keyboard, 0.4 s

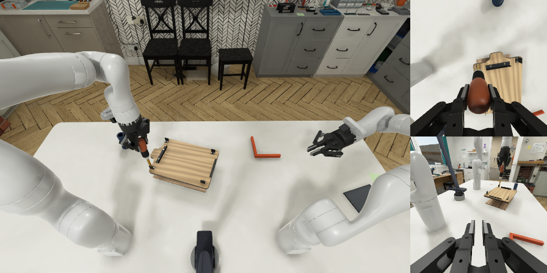R 442 613 432, -92 23 -32, -33 0 94, 13. L -242 557 423, 1 100 0, 45 -1 89, 34. Camera 1581, 0 77 63, 100 0 0

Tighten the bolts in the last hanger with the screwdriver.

L> f1 x34
